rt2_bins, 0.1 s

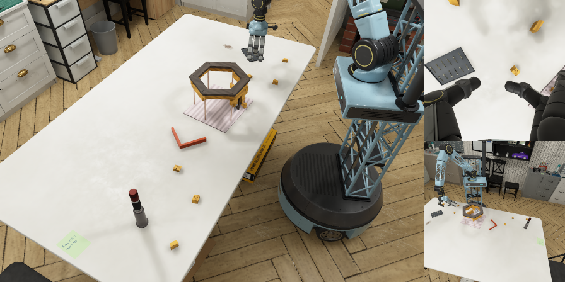R 550 -365 130, 0 5 -100, 1 100 5, 48, tips 0 -41 166, 30 125 157, 0 31 160, -30 125 157. Base. Camera 581 1306 1154, 9 -67 -73, -99 -13 0

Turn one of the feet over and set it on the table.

0 128 128 128 128 128 128 192 128 131 128 128 128 128 128 128 128 128 128 128 128 128 128
